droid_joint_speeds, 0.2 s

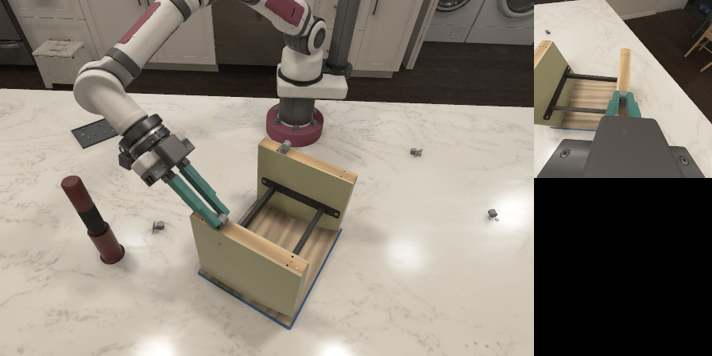R joints 39 49 68 21 94 -145, 488 -163 204, 38 65 -65, 87 -50 0, 12. Camera 796 -96 610, -69 2 -72, -1 100 4

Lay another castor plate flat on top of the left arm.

[0.00, -0.01, 0.02, 0.00, -0.01, -0.01, 0.66]
